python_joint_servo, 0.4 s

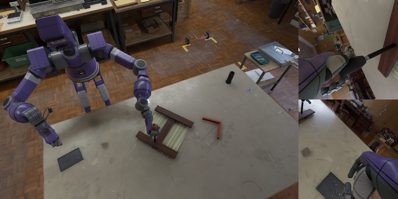R joints 82 53 -43 109 59 -76 22, 558 -215 173, -1 -1 -100, 94 34 -1, 5, tips 17 33 107, 18 62 108, 6 44 74, -10 41 66. L joints 96 48 -74 74 11 -33 -11, 755 369 173, 66 68 -33, -69 72 9, 0, tips 65 -96 78, 22 -31 74, 5 -27 67, -11 -26 63. Torso joints 382. Base. Camera 1177 169 1119, -58 19 -79, 37 93 -5
right.servo_j([1.435, 0.928, -0.751, 1.895, 1.034, -1.334, 0.392])
right.gripper.move(0.005)
right.move_thumb(0.017, 0.033, 0.107)
right.move_index(0.018, 0.062, 0.108)
right.move_middle(0.006, 0.044, 0.074)
right.move_ring(-0.010, 0.041, 0.066)
left.servo_j([1.679, 0.840, -1.288, 1.289, 0.191, -0.572, -0.186])
left.gripper.move(0.000)
left.move_thumb(0.065, -0.096, 0.078)
left.move_index(0.022, -0.031, 0.074)
left.move_middle(0.005, -0.027, 0.067)
left.move_ring(-0.011, -0.026, 0.063)
torso.move(0.382)
base.move(0.000, 0.000, 0.000)

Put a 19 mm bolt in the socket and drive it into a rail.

right.servo_j([1.435, 0.927, -0.751, 1.894, 1.033, -1.334, 0.392])
right.move_thumb(0.018, 0.033, 0.107)
right.move_middle(0.006, 0.043, 0.073)
left.servo_j([1.675, 0.842, -1.288, 1.292, 0.184, -0.569, -0.185])
left.move_thumb(0.065, -0.096, 0.079)
left.move_index(0.022, -0.031, 0.071)
left.move_middle(0.005, -0.029, 0.061)
left.move_ring(-0.011, -0.029, 0.058)
